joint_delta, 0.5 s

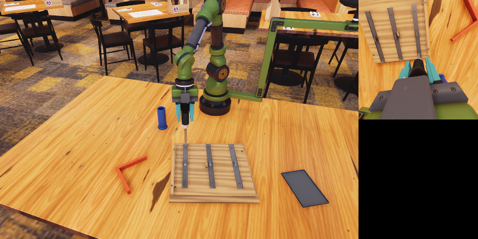R joints 43 6 34 114 -13 60 -48, 371 -52 183, 18 6 -98, 35 -94 0, 39. Camera 1059 164 720, -75 -26 -60, -31 95 -2

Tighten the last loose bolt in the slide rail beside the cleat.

R493510500490486500513490
